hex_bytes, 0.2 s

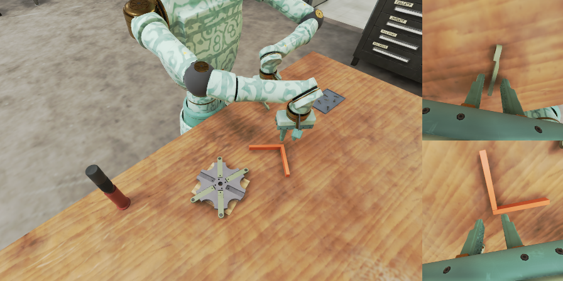R 229 621 487, 0 100 6, -100 0 1, 31. L 191 686 768, -1 100 1, -98 -1 -21, 29. Base. Camera 712, -6 79 62, 100 7 0

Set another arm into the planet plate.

800800800800800800B7A7FF804858800800800BC8800800800
